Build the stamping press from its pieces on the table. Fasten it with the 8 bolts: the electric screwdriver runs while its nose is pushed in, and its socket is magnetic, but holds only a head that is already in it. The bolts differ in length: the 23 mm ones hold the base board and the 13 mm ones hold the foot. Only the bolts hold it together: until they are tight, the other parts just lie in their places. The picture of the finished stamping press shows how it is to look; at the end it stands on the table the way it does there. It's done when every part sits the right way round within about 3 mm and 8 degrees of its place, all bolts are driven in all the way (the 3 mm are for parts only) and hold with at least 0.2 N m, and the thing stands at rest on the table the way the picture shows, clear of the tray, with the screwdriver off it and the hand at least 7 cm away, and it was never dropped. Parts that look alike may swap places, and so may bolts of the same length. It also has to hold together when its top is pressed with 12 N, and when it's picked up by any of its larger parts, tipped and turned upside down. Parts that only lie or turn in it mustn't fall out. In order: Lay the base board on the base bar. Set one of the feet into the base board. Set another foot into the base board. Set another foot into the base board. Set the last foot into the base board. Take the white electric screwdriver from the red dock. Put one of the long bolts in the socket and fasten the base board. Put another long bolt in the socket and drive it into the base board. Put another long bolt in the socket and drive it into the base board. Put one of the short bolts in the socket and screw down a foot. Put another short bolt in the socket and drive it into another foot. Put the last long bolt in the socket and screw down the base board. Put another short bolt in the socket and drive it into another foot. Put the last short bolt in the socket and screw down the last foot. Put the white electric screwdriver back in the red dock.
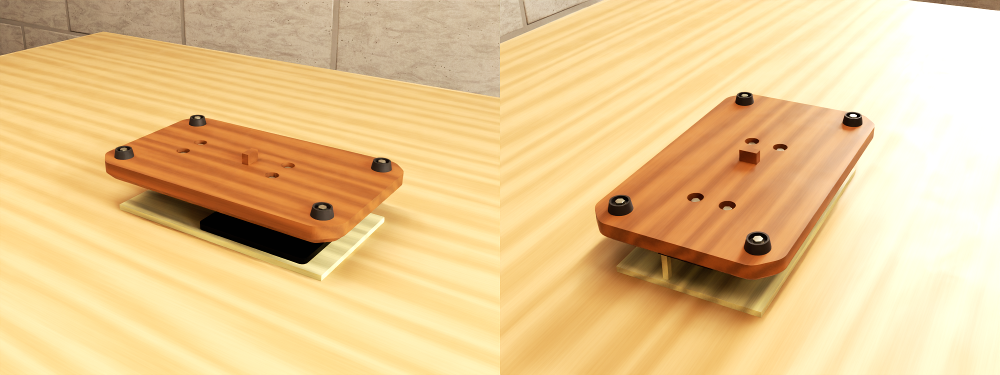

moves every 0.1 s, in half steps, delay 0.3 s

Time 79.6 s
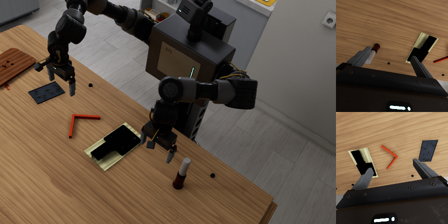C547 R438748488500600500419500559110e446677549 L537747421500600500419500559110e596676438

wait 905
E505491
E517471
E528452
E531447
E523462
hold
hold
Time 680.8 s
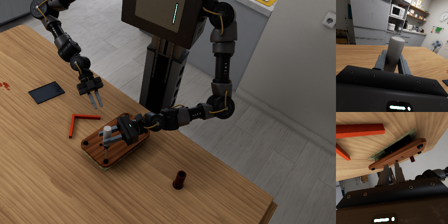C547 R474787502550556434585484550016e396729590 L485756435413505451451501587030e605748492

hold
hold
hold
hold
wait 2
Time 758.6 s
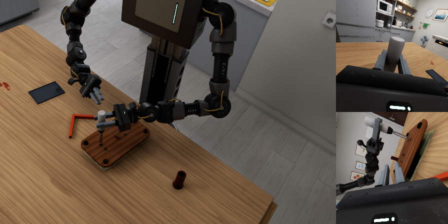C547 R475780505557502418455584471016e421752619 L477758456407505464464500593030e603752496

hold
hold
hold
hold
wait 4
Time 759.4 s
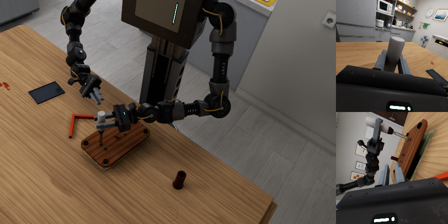C547 R475780504557502418455584471016e421752619 L477759456407505464464500593030e603752496

hold
hold
hold
hold
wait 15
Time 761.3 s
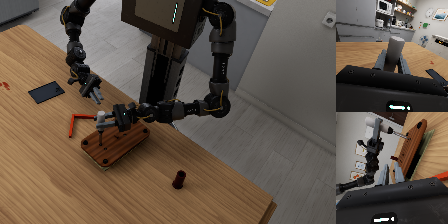C547 R475780504557502418455584471016e421752619 L477759456407505464464500593030e603752496

hold
hold
hold
hold
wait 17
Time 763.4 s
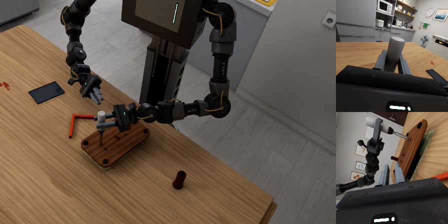C547 R475780504557502418455584471016e421752619 L477759456407505464464500593030e603752496

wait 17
L501500502
L501502502
L503504501
L503504501
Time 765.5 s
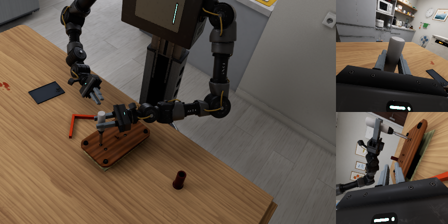C547 R475780504557502418455584471016e421752619 L477759456407505464464500593030e603752496

L501504502
L501504502
L500504500
hold
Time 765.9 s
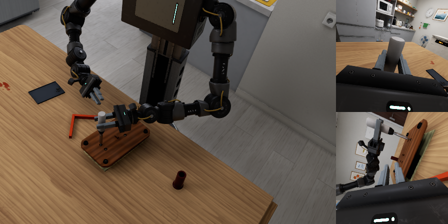C547 R475780504557502418455584471016e421752619 L477759456407505464464500593030e603752497

hold
hold
hold
hold
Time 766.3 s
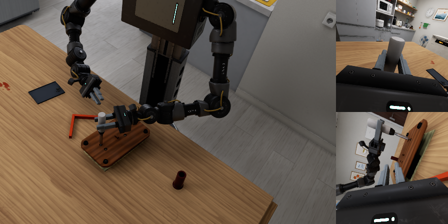C547 R475780504557502418455584471016e421752619 L477760456407505464464500593030e603753497

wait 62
R496500500502498496500 L501500502
R484500505506492487500 L501504502
R468500512512482477503 L500510500
R451502519520472467500 L498512501
R436506525526464462500 L498512501
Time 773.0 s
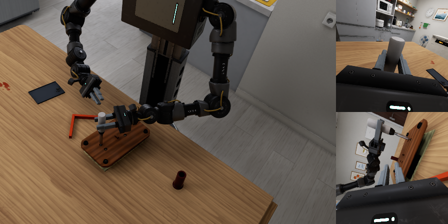C547 R475780505557502418456585471016e421752619 L477760456407505464464500593030e603753497

R427512533532458463495 L501512502
R424514540533454469494 L503512501
R420514542534452478500 L503512501
R423514542534454487500 L503512501
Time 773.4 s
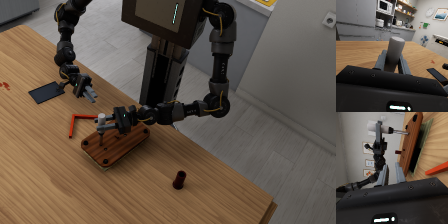C547 R466781508570499429478595477019e413747614 L477763456407505464464500593030e602753498

R430516538533460497500 L503514501
R436518537530466508500 L502512499
R440520537531470517500 L502512499
R440522540532472528500
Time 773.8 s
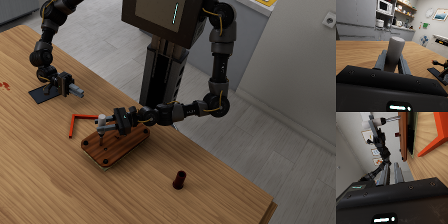C547 R451784516588499453499600496013e401737599 L477764456407504464464501593030e602754499

R437528546536474539500
R434532550540478549500e465426472
R440534551543484554500
R448532546539490556500 L500510500
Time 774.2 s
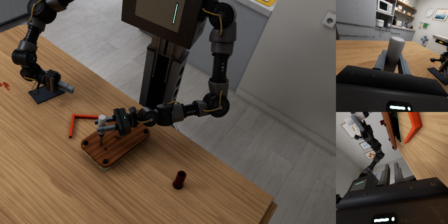C547 R439788524595516473489598516013e394724583 L477765456407504464464501593030e602754499

R458530543537494555500 L500512500
R464528537535498556500
R467530535535502556500
R468530532533506557500 L503512501
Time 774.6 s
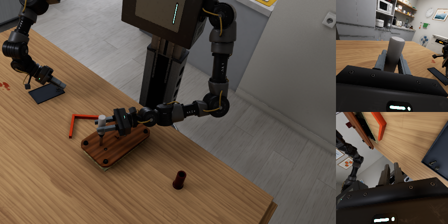C547 R427794534585552492455580539013e388712581 L477765456407504464464501593030e602754499

R472532532534508559500e497484490
R477534532533510557500 L502512499
R482534529528512553500
R487532526522510543500
